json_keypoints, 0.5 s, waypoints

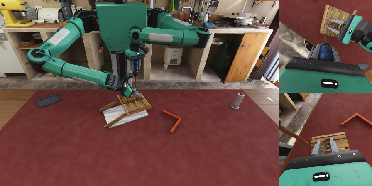R 460 20 126, -15 74 -65, 98 18 -2, 30. L 386 23 273, 0 -1 -100, 29 -96 1, 36. Base. Camera 1194 -164 700, -77 21 -60, 25 97 1
{"right": {"points": [477.4, -69.5, 204.7, 435.2, 15.2, 126.7, 483.9, 24.2, 126.0]}, "left": {"points": [386.5, 24.0, 393.2, 394.0, -4.0, 273.4, 377.9, 50.0, 273.0]}, "base": [0.0, 0.0, 0.000]}

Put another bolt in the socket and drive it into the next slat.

{"right": {"points": [480.5, -60.7, 176.6, 439.1, 22.5, 96.7, 487.9, 31.3, 96.0]}, "left": {"points": [386.6, 21.4, 381.2, 392.1, -1.1, 261.2, 378.8, 43.2, 261.2]}, "base": [0.2, 0.4, 0.000]}
